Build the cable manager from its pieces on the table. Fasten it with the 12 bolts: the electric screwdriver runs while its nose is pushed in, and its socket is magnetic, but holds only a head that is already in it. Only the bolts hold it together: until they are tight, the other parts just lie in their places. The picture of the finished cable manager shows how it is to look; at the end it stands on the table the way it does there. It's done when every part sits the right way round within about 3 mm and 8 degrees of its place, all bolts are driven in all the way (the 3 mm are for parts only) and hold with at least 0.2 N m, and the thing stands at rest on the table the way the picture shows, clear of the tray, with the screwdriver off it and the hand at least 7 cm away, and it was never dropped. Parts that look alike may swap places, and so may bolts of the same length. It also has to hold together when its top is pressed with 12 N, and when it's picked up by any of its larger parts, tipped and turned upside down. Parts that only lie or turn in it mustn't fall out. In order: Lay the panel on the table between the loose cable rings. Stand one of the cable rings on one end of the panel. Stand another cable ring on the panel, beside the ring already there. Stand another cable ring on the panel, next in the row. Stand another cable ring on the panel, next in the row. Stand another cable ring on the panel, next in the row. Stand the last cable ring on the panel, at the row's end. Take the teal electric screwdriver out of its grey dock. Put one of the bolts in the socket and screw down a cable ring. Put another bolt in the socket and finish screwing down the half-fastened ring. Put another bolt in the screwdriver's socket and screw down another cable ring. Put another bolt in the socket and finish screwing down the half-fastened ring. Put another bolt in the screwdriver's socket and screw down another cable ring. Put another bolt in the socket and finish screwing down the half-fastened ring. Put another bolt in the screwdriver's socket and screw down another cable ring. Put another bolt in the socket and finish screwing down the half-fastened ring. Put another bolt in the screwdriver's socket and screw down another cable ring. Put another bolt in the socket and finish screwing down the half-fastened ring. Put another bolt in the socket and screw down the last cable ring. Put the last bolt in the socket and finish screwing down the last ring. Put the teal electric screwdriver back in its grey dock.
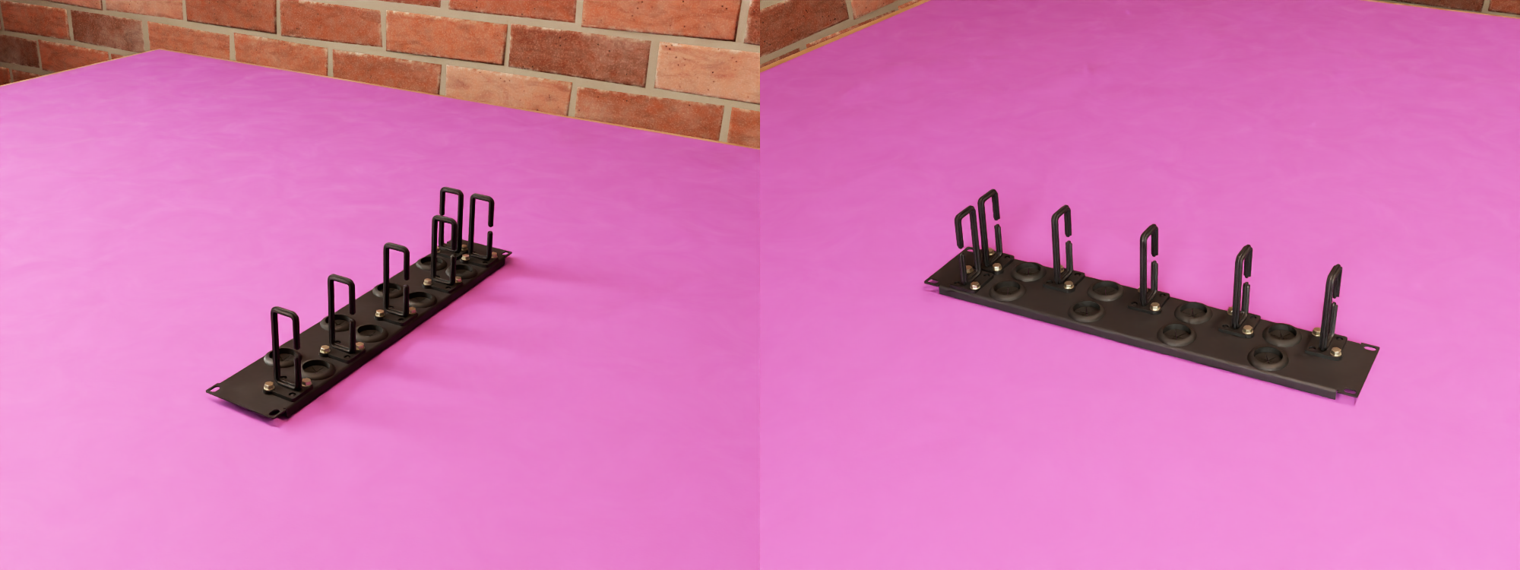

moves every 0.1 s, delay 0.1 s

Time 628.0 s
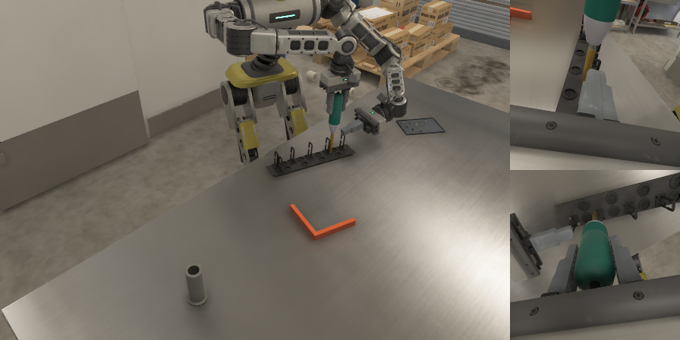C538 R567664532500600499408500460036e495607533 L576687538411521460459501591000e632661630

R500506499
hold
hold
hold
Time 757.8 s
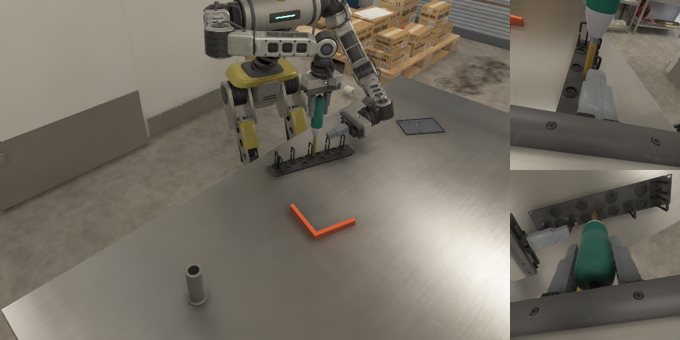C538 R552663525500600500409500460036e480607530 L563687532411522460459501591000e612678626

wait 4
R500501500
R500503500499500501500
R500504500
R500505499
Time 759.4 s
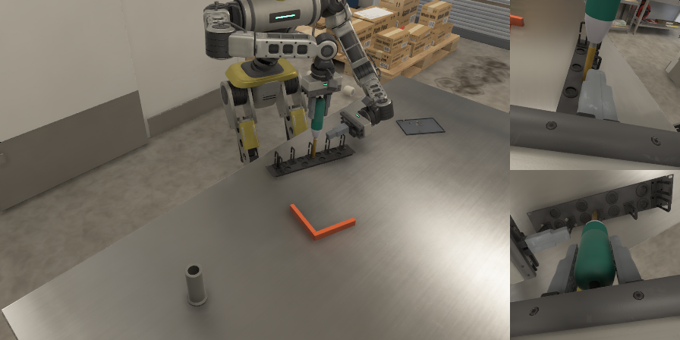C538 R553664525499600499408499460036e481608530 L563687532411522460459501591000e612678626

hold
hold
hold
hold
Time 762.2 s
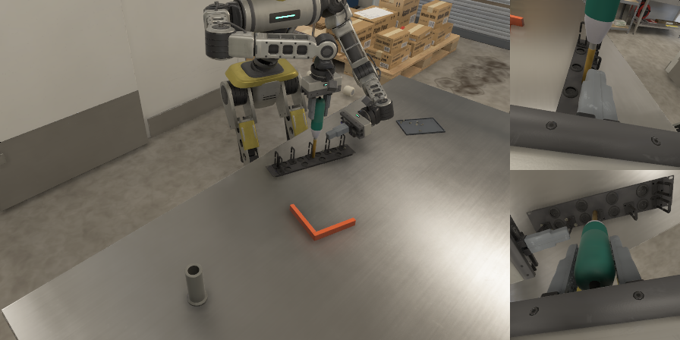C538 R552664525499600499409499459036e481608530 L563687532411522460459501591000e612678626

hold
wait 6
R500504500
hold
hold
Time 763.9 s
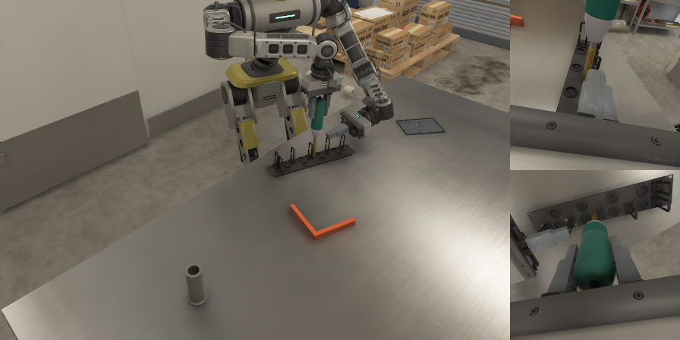C538 R553664525499600499408499460036e481608530 L563687532411522460459501591000e612678626

hold
hold
hold
hold
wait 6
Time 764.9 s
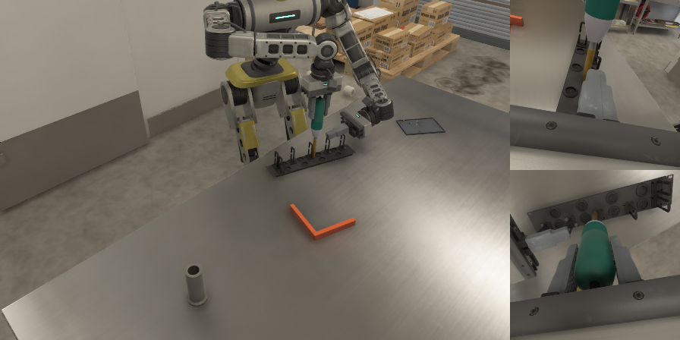C538 R552664525499600499408499460036e481608530 L563687532411522460459501591000e612678626

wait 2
R500497499
R500495499
R500492499500500500500
R500489500 L501508501
R501482501 L502507501
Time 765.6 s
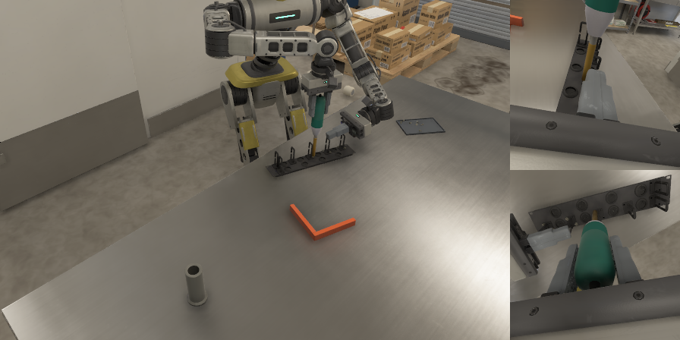C538 R552662525499600499409499460036e481607530 L563687532411522460459501591000e612678626

R503473501 L502504501
R506464500 L502497501
R508457498 L505491502502500497500
R511454495 L511487506503500495500
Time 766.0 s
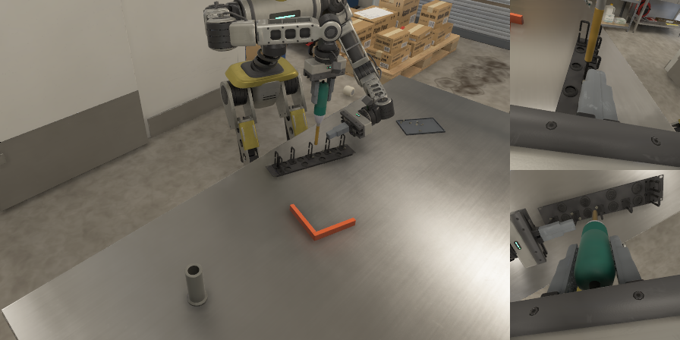C538 R554649525499600500408499460036e482602531 L564686532411524461459500591000e613677626

R514454493 L520491511506499492514
R516456491 L533500518510498487506
R514460492500500499500 L542507523513498484507
R510469494 L546510526514498482500
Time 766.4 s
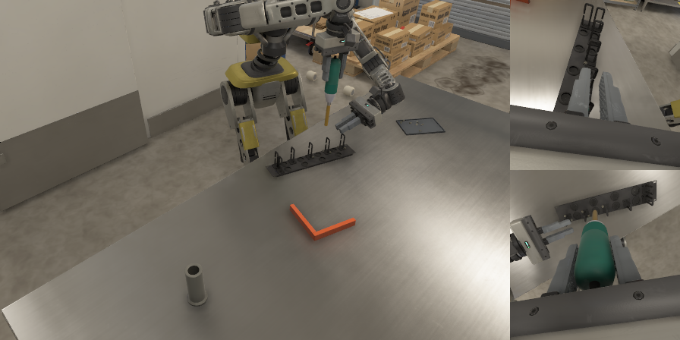C538 R560629522499600500409499460036e491593535 L575684538417542462457496590002e622672630

R506479497 L547510526513497482506e524479515
R503490499 L548511526513497482500
R501497500 L549511527513497481503
L550509528513496481500
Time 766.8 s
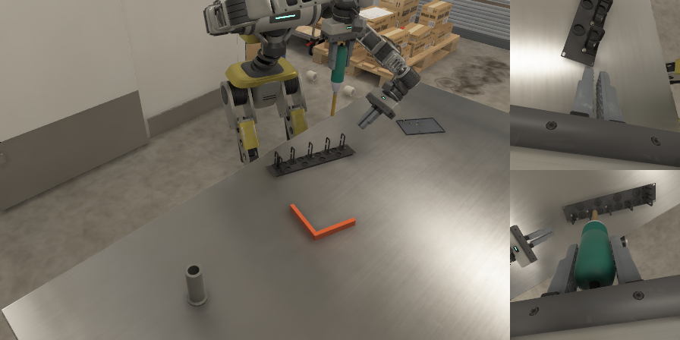C538 R563622521500600500409500459036e496589539 L596689550434569470451491587008e633662637

L550507529513495481500
L551507529512495481500
L550509529512496481504
L550509528511495481500
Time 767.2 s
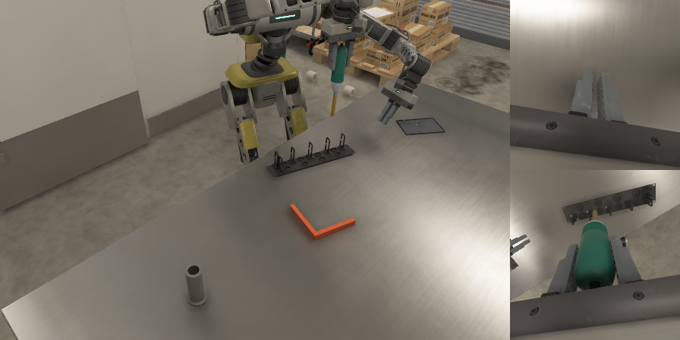C538 R563622521500600500409500460036e496589539 L618692563459590482442490581012e641652644

L550508527511495480500
L550507526510495480500
L546506525509495482500
L534504520507496486500
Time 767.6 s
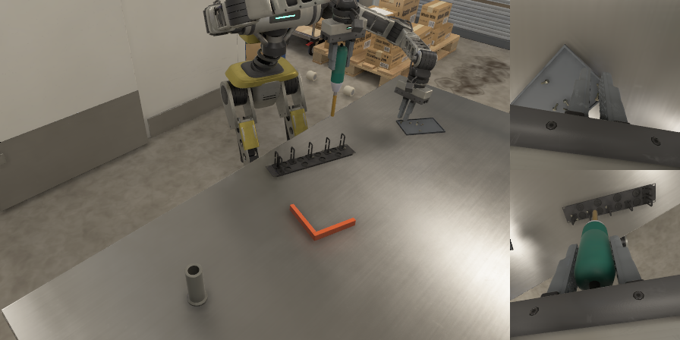C538 R563622521500600500409500460036e496589538 L640696574488599495434496575012e644645649

L521502513505497491505
L509500506502499496500
L503500502500500498497
L500500500
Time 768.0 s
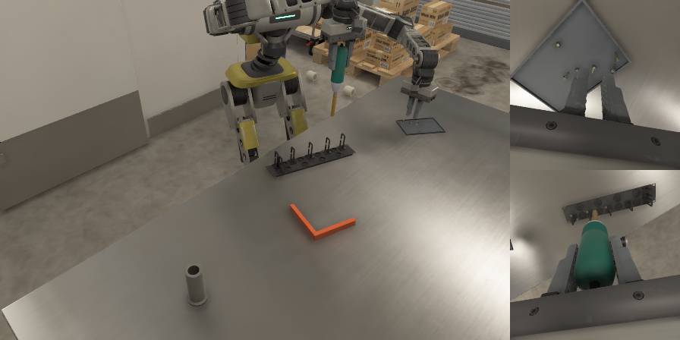C538 R563622521500600500409500460036e496589538 L648696579500600500431500572016e645642651

hold
hold
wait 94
L500502500500499500503
L500505500
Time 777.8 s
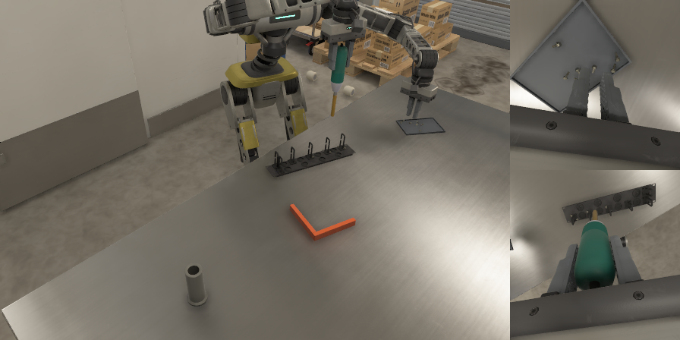C538 R563622521500600500409500460036e496589538 L648696579500600500431500572014e645642651

L501509500500498500496
L502513500500496500500
L501514501
L500511501500498500500
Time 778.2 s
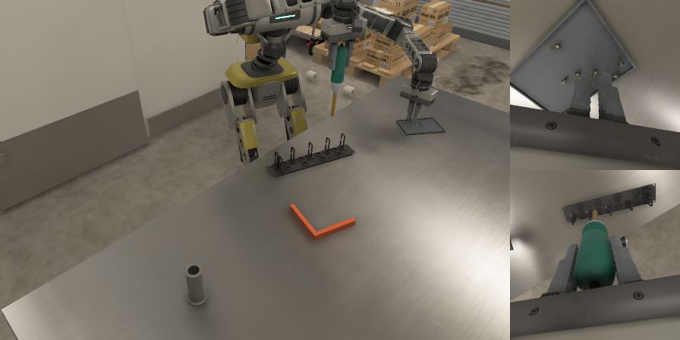C538 R563622521500600500409500460036e496589538 L648701579500600500428500569010e645644651

L500507500
L500505500
L500503500
L500502500
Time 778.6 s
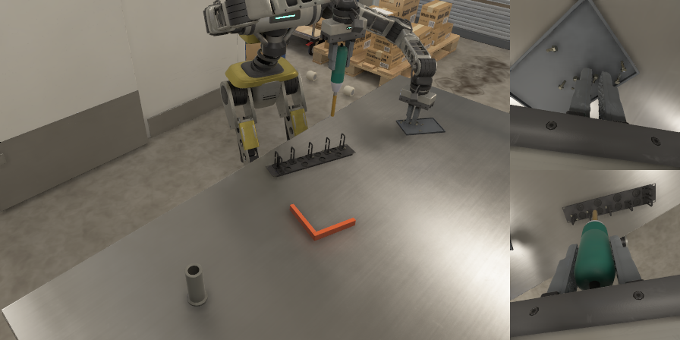C538 R563622521500600500409500460036e496589538 L649704579500600500427500568010e644645651

hold
hold
L500500501500500500490
hold
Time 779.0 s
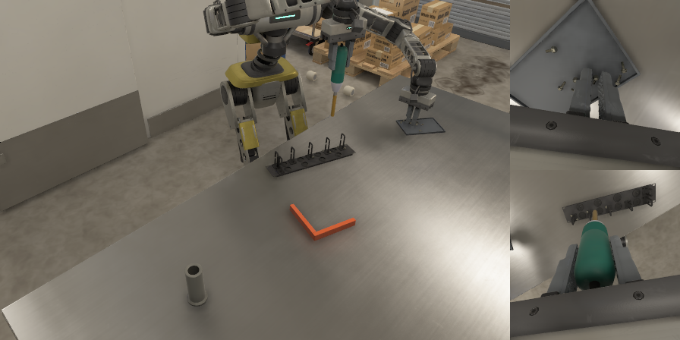C538 R563622521500600500409500460036e496589538 L648705579500600500427500568009e644645651

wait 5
L499499499
L498499498
L497500497
L496500497
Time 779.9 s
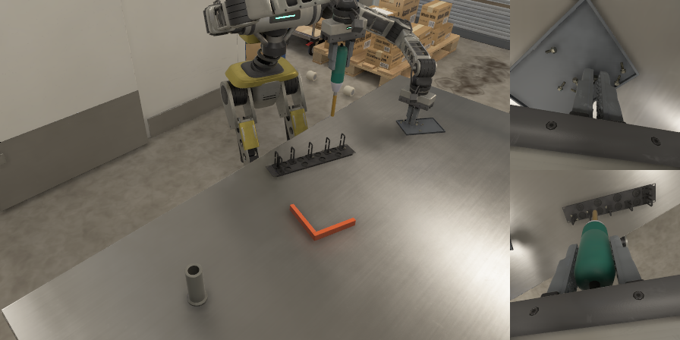C538 R563622521500600500409500460036e496589538 L648704579500600500427500568006e644645651

L495500497
L495500496
L497500497
L499499498
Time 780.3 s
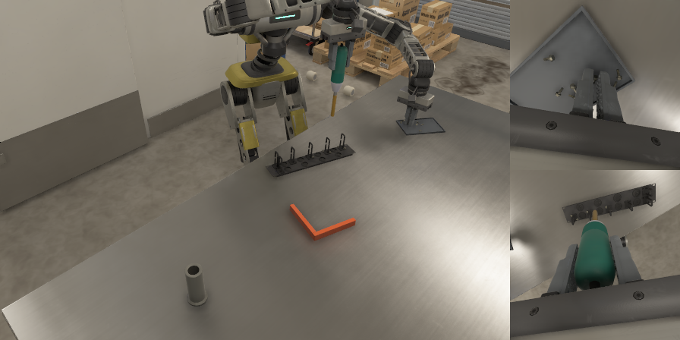C538 R563622521500600500409500460036e496589538 L646704578500600500427500569006e644646650

hold
L499500500500500500515
L500500500500500500503
hold
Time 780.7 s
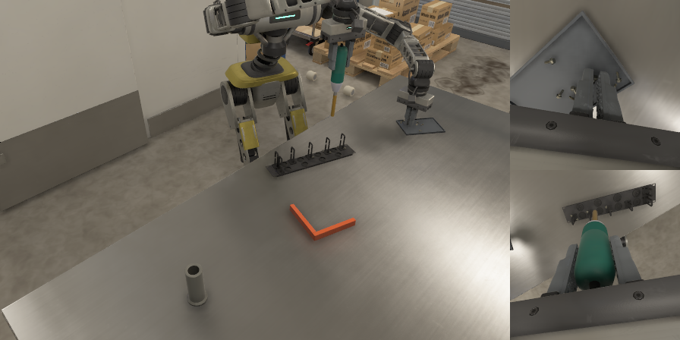C538 R563622521500600500409500460036e496589538 L646704577500600500427500568011e644646649

L501500501
L502500503
L504500505
L504500506
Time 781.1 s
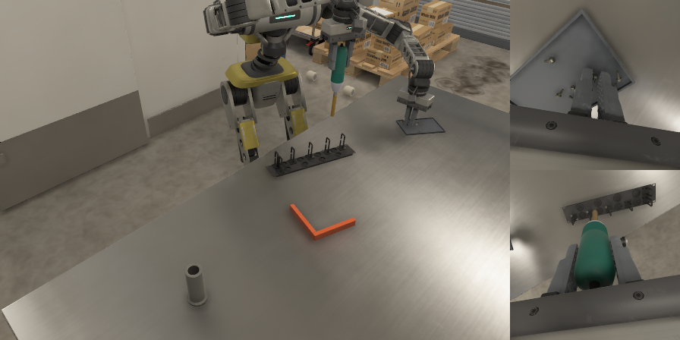C538 R563622521500600500409500460036e496589538 L646704578500600500427500568008e644646650

L503500505
L503499503
hold
L500500501
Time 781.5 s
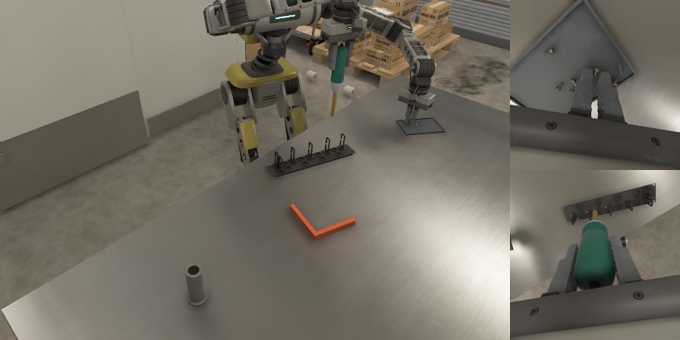C538 R563622521500600500409500460036e496589538 L648704579500600500427500569008e644645651

hold
hold
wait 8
L500501500
L500501500500500500503
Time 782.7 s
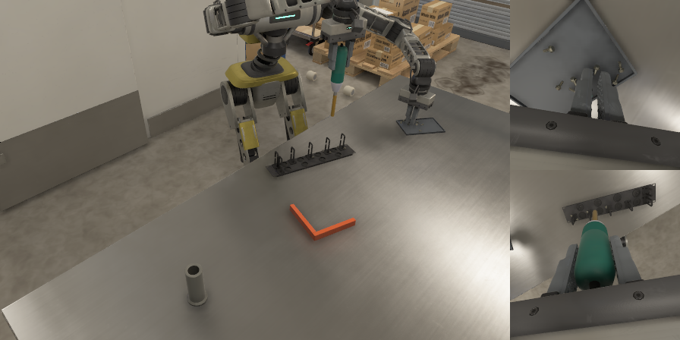C538 R563622521500600500409500460036e496589538 L648704580500600500427500568008e644645652

L500502500500500500503
L500502499500500500503
L500501499500500500497
hold
